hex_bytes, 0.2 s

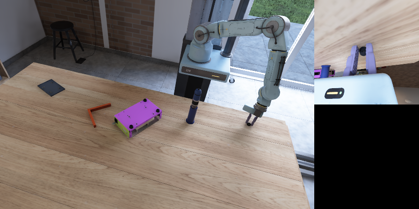R 594 810 743, -23 91 -33, 82 0 -57, 18. Base. Camera 825, 5 69 73, 100 -7 0

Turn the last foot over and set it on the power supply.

7F88007EF800800800D19800800800
